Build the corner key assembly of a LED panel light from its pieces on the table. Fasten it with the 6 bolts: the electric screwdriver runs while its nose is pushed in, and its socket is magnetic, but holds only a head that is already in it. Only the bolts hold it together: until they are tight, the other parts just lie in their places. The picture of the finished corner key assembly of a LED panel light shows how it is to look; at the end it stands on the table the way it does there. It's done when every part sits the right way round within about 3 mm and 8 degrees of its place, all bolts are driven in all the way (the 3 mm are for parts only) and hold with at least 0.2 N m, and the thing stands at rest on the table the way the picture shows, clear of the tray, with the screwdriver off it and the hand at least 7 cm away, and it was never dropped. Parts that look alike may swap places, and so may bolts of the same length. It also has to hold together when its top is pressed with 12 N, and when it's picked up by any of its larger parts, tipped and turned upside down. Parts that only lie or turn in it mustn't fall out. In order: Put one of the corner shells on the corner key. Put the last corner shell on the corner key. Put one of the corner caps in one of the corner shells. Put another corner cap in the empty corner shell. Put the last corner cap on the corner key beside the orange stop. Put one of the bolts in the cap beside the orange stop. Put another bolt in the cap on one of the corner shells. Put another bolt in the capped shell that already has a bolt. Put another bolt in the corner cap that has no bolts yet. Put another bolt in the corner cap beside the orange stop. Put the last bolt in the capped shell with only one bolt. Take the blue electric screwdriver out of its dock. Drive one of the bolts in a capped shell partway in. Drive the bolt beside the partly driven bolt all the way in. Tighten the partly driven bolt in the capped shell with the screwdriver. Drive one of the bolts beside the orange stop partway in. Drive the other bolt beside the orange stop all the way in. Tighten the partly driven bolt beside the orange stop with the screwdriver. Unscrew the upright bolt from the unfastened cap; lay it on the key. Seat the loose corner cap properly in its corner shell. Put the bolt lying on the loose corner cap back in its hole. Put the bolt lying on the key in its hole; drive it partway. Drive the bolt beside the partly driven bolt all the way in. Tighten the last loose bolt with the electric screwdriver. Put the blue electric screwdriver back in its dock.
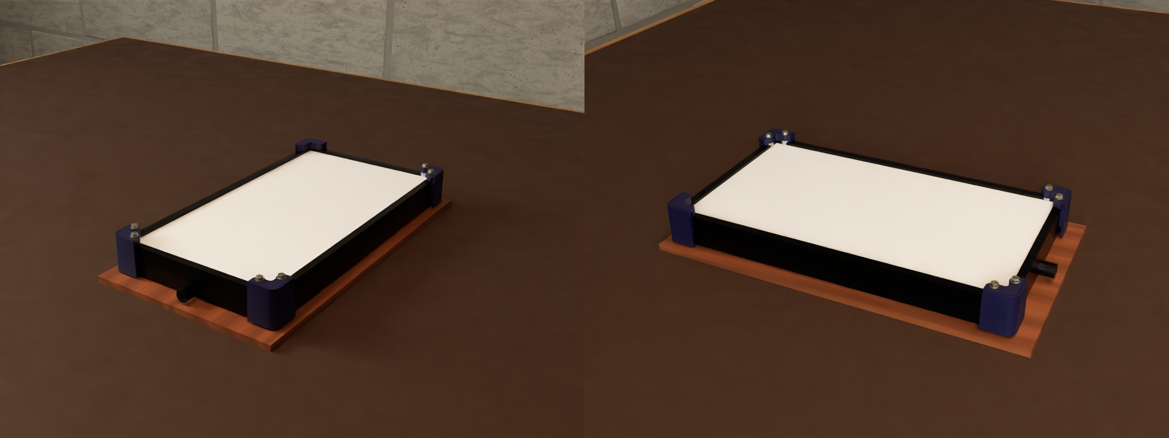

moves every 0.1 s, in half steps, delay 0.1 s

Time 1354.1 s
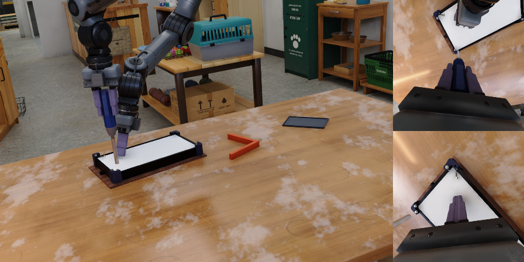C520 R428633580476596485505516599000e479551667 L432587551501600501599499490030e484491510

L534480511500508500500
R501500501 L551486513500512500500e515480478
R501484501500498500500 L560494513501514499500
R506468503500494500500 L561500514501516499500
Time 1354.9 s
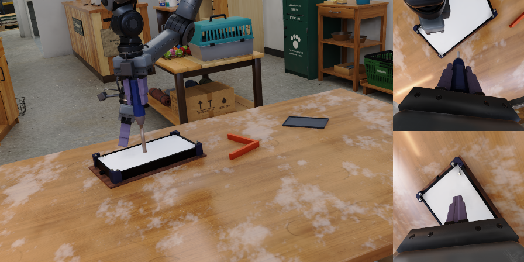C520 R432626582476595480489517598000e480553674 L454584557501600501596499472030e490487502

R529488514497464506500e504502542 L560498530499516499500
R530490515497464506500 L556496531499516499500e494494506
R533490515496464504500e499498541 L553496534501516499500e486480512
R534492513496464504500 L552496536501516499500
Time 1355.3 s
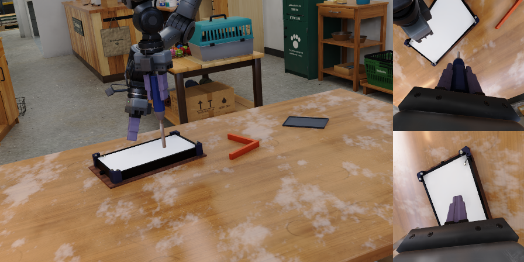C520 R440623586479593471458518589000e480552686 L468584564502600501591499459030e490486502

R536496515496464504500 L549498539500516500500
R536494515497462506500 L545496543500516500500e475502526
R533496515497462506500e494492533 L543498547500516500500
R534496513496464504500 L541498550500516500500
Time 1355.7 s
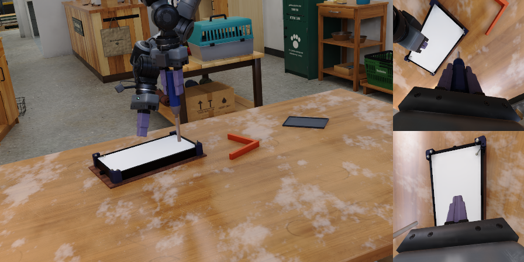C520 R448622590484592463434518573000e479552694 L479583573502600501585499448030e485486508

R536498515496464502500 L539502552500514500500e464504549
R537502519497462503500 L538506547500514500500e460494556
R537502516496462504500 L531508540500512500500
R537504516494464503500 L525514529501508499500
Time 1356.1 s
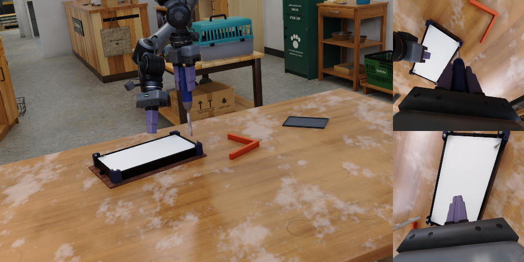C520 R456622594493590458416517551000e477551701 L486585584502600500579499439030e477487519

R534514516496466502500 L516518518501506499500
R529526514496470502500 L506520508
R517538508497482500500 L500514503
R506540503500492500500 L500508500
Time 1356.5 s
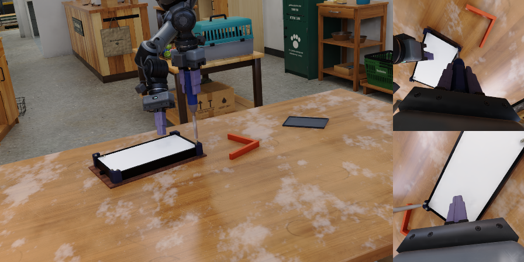C520 R462626597501589455407518532000e476549704 L489589586502600501578499437030e476490522

R503530500 L500504497
R500518500 L499502499
R499514504 L497502500
R499510501 L500502500
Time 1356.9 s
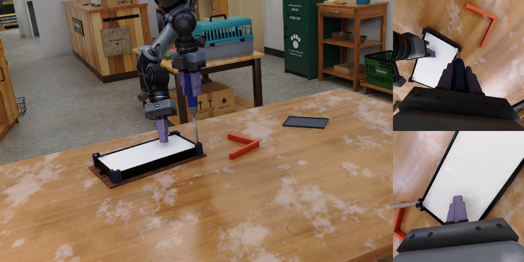C520 R463633598502589455406518530000e477550702 L488590586502600501578499437030e476491522

hold
R500504500 L501500499
hold
hold
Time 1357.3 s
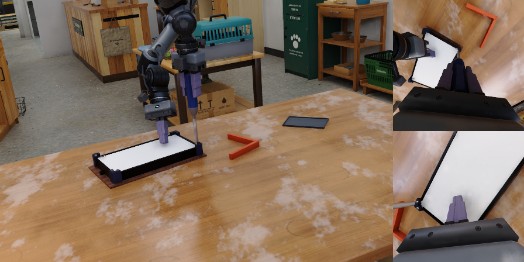C520 R463633598502589455406518530000e477550702 L489591586502600501578499437030e476492521

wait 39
L499500499
hold
L497500497
hold
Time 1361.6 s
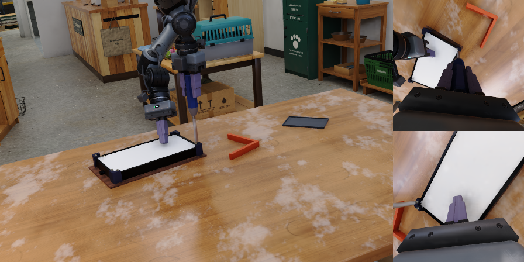C520 R463633598502589455406518530000e477550702 L488591586502600501578499437030e476492521

hold
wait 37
L499500499
hold
L500500500
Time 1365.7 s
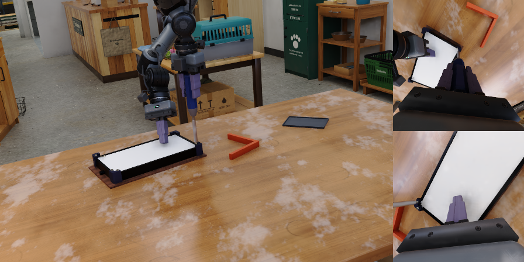C520 R463633598502589455406518530000e477550702 L488591586502600501578499437030e477492521

L500500500
L500500500
L500500500
hold
L500500500
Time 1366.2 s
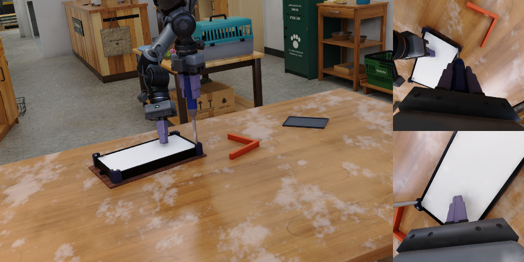C520 R463633598502589455406518530000e477550702 L488592586502600501578499437030e477492521

hold
L501500499
L499500499
L499500499
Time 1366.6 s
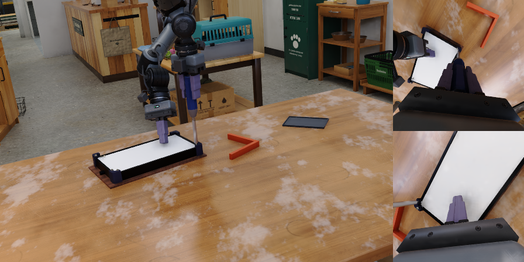C520 R463633598502589455406518530000e477550702 L488592586502600501578499437030e477492521

hold
L500500500
hold
L500500500499500501500
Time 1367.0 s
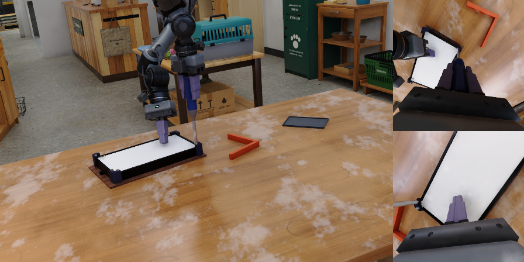C520 R463633598502589455406518530000e477550702 L488592586502600501578499437030e477492521

hold
hold
Le514530486
hold
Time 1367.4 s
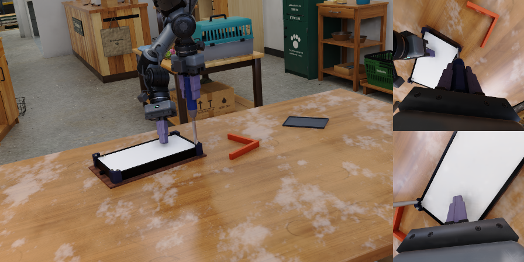C520 R463633598502589455406518530000e477550702 L488592586502600500578498437030e478495520

hold
hold
hold
hold
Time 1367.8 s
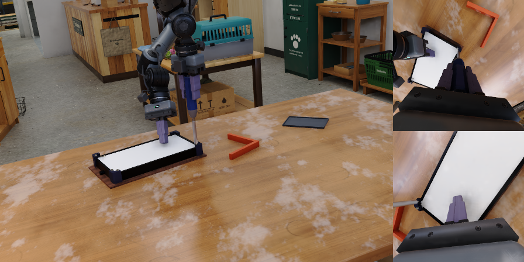C520 R463633598502589455406518530000e477550702 L488592586502600500578499437030e478496520

hold
hold
hold
hold
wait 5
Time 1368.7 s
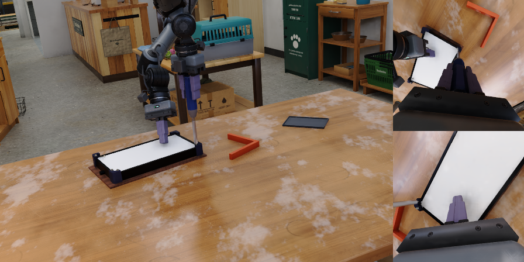C520 R463633598502589455406518530000e477550702 L488592586502600500578499437030e478496520

hold
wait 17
L499504499
hold
L500504500
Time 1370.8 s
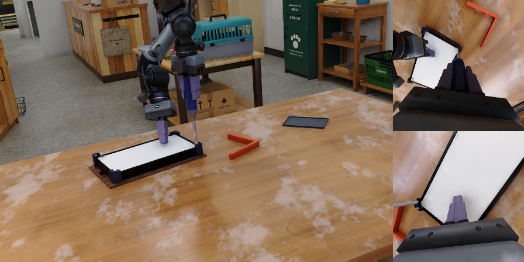C520 R463633598502589455406518530000e477550702 L488592586502600500578498437030e478496520

L500504500
hold
L500506497
hold
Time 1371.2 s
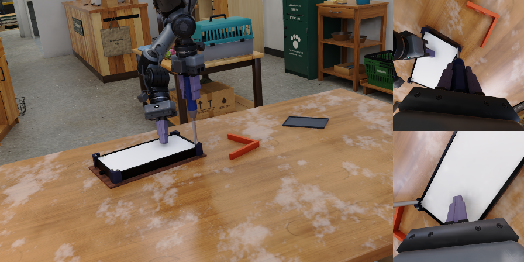C520 R463633598502589455406518530000e477550702 L488593586502600500578499437030e478497520

hold
L500504500
hold
hold
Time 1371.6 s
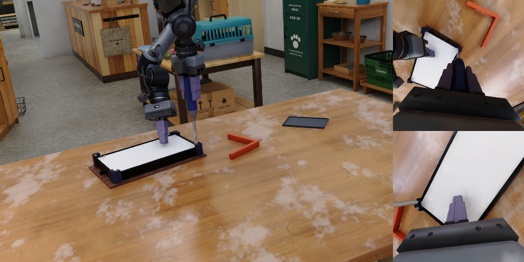C520 R463633598502589455406518530000e477550702 L488593586502600500578498437030e478497520

hold
hold
hold
hold
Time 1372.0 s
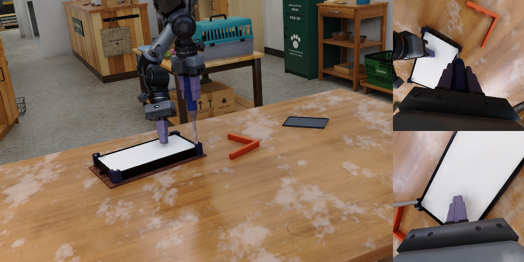C520 R463633598502589455406518530000e477550702 L488593586502600500578499437030e478497520

Le511524491
hold
hold
L499506499
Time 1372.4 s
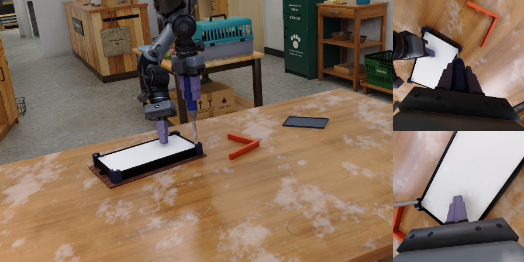C520 R463633598502589455406518530000e477550702 L488593586502600500578499437030e480499519

hold
hold
hold
hold
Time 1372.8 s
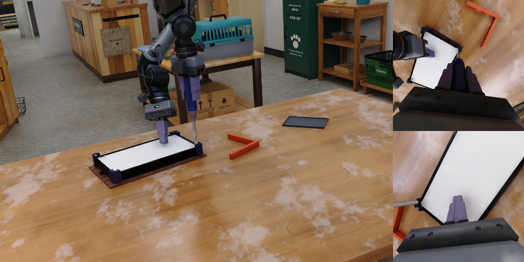C520 R463633598502589455406518530000e477550702 L488593586502600500578498437030e480500519

hold
hold
hold
hold
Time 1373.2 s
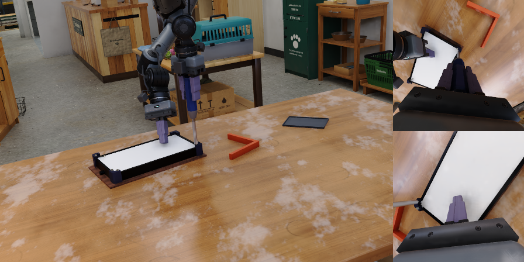C520 R463633598502589455406518530000e477550702 L488593586502600500578498437030e480500519

hold
hold
hold
hold
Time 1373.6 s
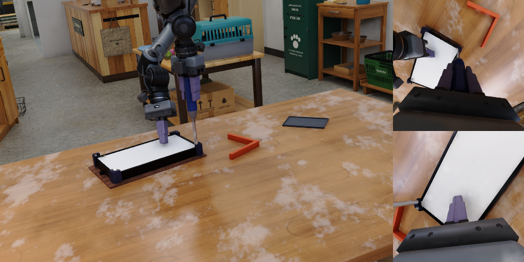C520 R463633598502589455406518530000e477550702 L488593586502600500578499437030e480500519

hold
hold
hold
hold
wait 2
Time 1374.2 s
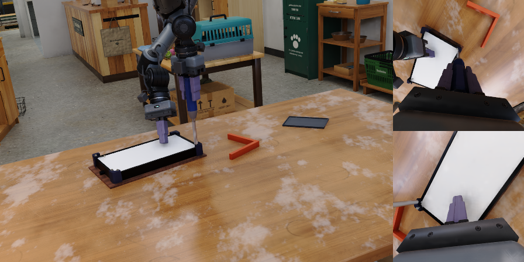C520 R463633598502589455406518530000e477550702 L488593586502600500578499437030e480500519

hold
hold
hold
hold
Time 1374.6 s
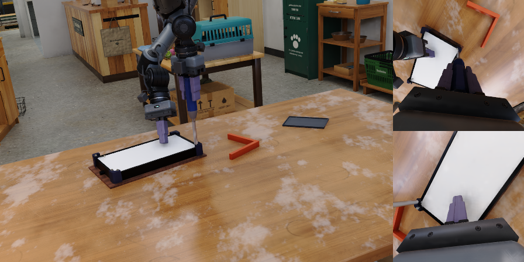C520 R463633598502589455406518530000e477550702 L488593586502600500578499437030e480500519

hold
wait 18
L500502500
L499496499e494490503
L499488499e490478504
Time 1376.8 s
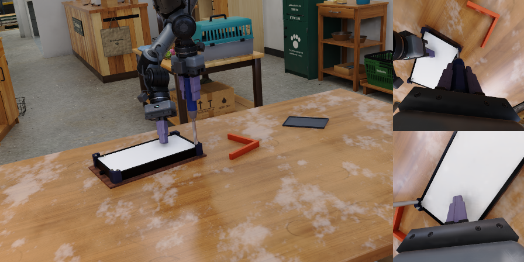C520 R463633598502589455406518530000e477550702 L488593586502600500578499437030e479499519

L499484499e489472506
L499480501e489470509
L500488508
L502496516
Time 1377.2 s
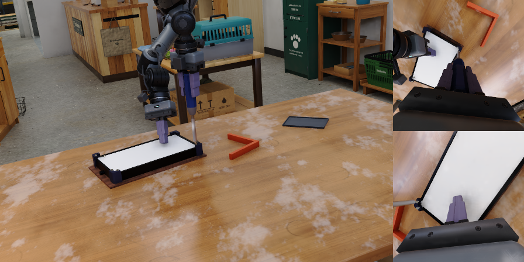C520 R463633598502589455406518530000e477549702 L488590586502600500578499437030e477494521

L505500518e486496520
L505498515e485488522
R501504501500500500500 L502498510
hold
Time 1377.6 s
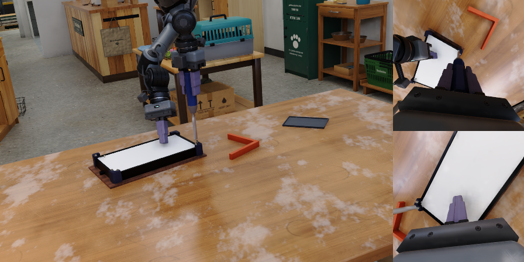C520 R463633598502589455406518530000e477550702 L488590590502600500578499437030e475493525

hold
hold
hold
hold
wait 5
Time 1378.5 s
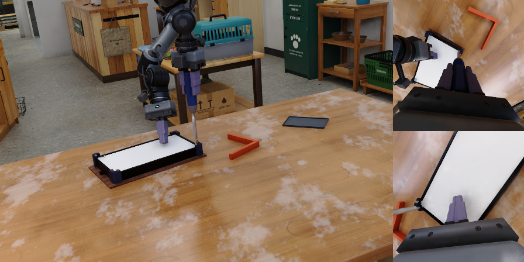C520 R463633598502589454406518530000e477550702 L488590590502600500578499437030e475493525

hold
hold
hold
hold
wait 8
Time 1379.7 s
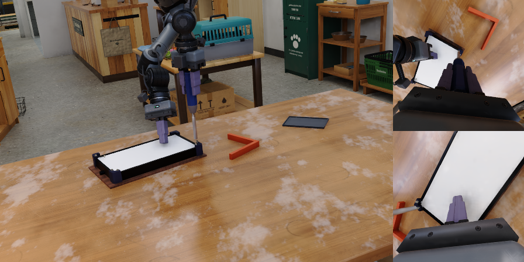C520 R463633598502589454406518530000e477550702 L488590590502600500578499437030e475493525

hold
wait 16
L500500500500490500500
L501500501500478500500
L503500503500472500500
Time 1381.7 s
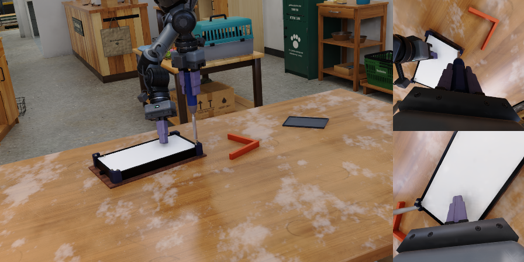C520 R463633598502589454406518530000e477550702 L488590590502600500581499441030e475494525

L503500503500470500500
L501500501500474500500
L501500501500482500500
L501498501500488500500
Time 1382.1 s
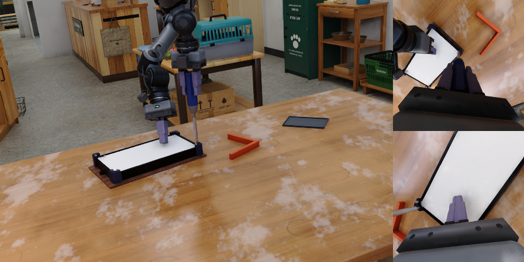C520 R463633598502589454406518530000e477550702 L489590590501600500591499459030e475495525

L500498503500492500500
Le496490504
L500498500500498500500e493484504
hold
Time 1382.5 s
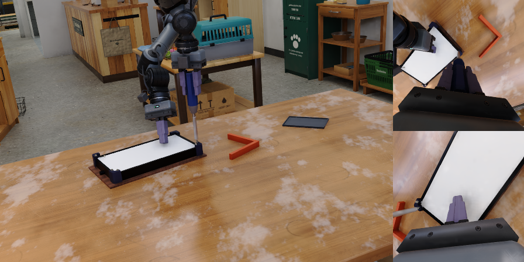C520 R463633598502589454406518530000e477550702 L489590591501600500593499464030e474494526

hold
hold
hold
hold
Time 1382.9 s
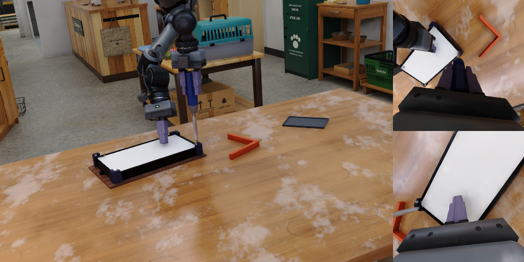C520 R463633598502589454406518530000e477550702 L489590591501600501593499464030e474493526

hold
hold
hold
hold
hold
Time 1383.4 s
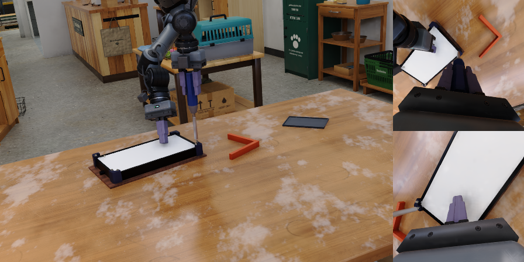C520 R463633598502589454406518530000e477550702 L489590591501600501593499464030e474494526

hold
hold
hold
hold
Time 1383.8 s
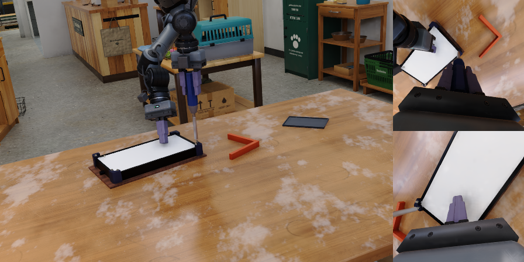C520 R463633598502589454406518530000e477550702 L489590591501600501593499464030e474494526

hold
hold
hold
hold
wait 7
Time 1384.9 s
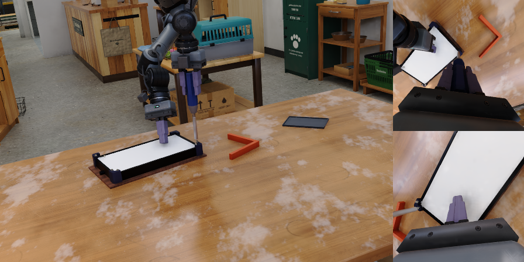C520 R463633598502589454406518530000e477550702 L489590591501600501593499464030e474494526

hold
hold
hold
hold
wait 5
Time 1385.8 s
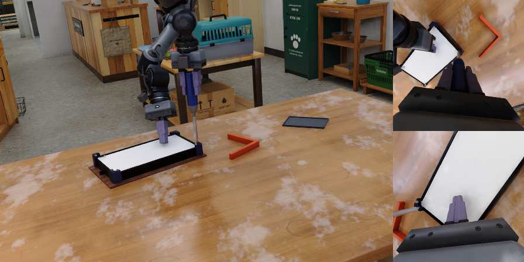C520 R463633598502589454406518530000e477550702 L489590591501600501593499464030e474494526

hold
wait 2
L501500499
L501502499
L501502499
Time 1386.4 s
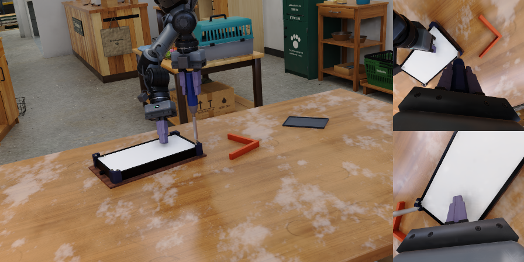C520 R463633598502589454406518530000e477550702 L489591590501600501593499464030e474494526

L501502499
hold
L500500500
hold
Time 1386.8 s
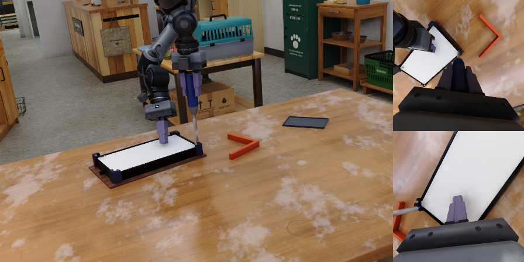C520 R463633598502589454406518530000e477550702 L489591590501600501593499464030e474494526

L500500500
hold
L501500501
L503500500
L504500498
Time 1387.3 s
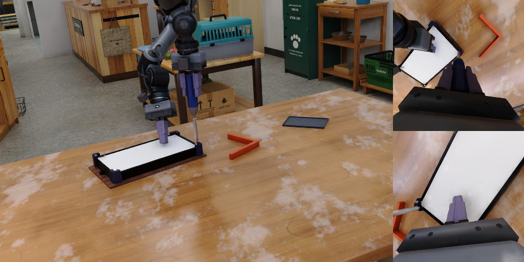C520 R463633598502589454406518530000e477550702 L489592590501600501593499464030e474494526

hold
hold
L500500500
hold
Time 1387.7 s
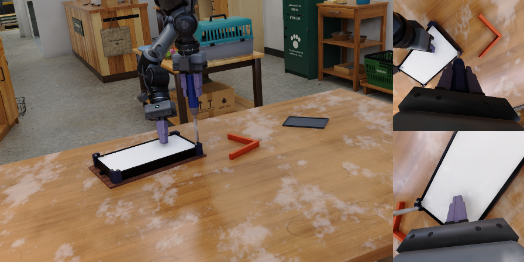C520 R463633598502589454406518530000e477550702 L489592590501600501593499464030e475495526

hold
hold
Le510522490
hold
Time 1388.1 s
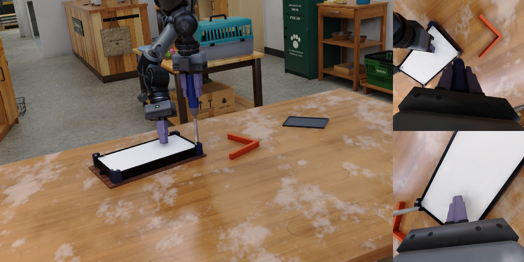C520 R463633598502589454406518530000e477550702 L489592590501600501593499464030e476497525

hold
hold
hold
hold
